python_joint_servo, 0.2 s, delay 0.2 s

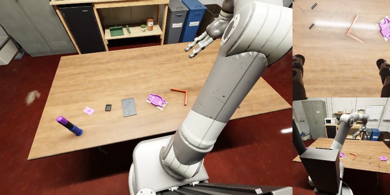R joints 42 23 11 75 -35 99 -152, 536 -327 360, 0 0 -100, 0 100 0, 152, tips 0 -93 176, 30 124 157, 0 90 178, -30 124 157. Torso joints 680. Base. Camera 10 143 778, 56 -11 -82, -19 -98 0
arm.servo_j([0.741, 0.395, 0.197, 1.312, -0.608, 1.734, -2.652])
arm.gripper.move(0.152)
arm.move_thumb(0.000, -0.093, 0.176)
arm.move_index(0.030, 0.124, 0.157)
arm.move_middle(0.000, 0.090, 0.178)
arm.move_ring(-0.030, 0.124, 0.157)
torso.move(0.680)
base.move(0.000, 0.000, 0.000)

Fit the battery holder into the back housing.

arm.servo_j([0.710, 0.350, 0.207, 1.376, -0.600, 1.720, -2.592])
arm.gripper.move(0.134)
arm.move_thumb(0.000, -0.081, 0.176)
arm.move_index(0.030, 0.125, 0.157)
arm.move_middle(0.000, 0.077, 0.179)
arm.move_ring(-0.030, 0.125, 0.157)
